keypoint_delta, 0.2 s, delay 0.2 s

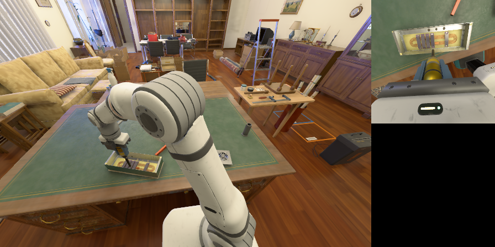R -307 504 358, -1 100 0, 99 1 -17, 33. Base. Camera 709, 0 66 75, 100 0 0

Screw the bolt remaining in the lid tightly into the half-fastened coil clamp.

R499538500533501495468501506 B500500500
